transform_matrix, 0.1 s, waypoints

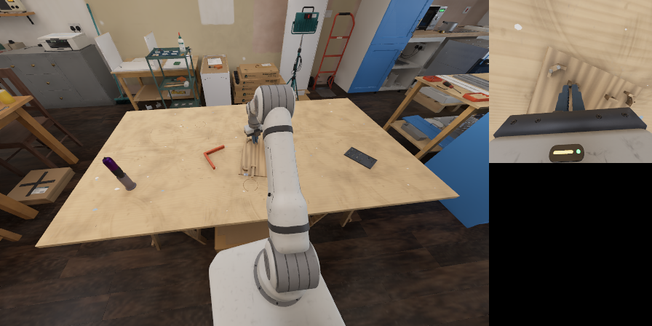R 712 -118 39, 8 -9 -99, 12 -99 10, 6. Base. Head -14 48. Camera 0 130 675, 65 -17 -74, -25 -97 0
matrix: 0.989 0.123 0.077 0.712 0.130 -0.987 -0.091 -0.118 0.065 0.100 -0.993 0.039; gripper: 0.006
base: 0.000 0.000 0.000
head: -0.252 0.836

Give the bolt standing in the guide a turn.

matrix: 0.988 0.133 0.081 0.712 0.141 -0.985 -0.097 -0.118 0.067 0.107 -0.992 0.039; gripper: 0.011
head: -0.237 0.839
